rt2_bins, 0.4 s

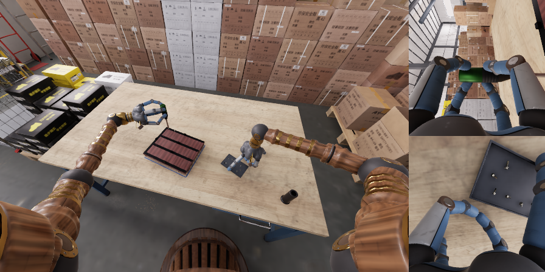R 593 -273 8, 0 0 -100, 90 44 0, 0, tips 0 -9 163, 137 0 165, 0 10 163, -135 0 167. L 837 263 220, 34 -94 -1, -68 -23 -70, 42, tips 0 32 177, 32 1 177, -1 -29 177, -30 -1 177. Base. Head 0 50. Camera 115 1 836, 64 0 -77, 0 -100 0

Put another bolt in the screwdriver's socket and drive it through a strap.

0 128 128 138 128 128 128 255 128 128 128 128 128 128 128 128 128 128 128 128 128 128 128 128 128 128 220 128 128 128 128 128 128 128 128 128 128 128 128 128 128 128 128 128
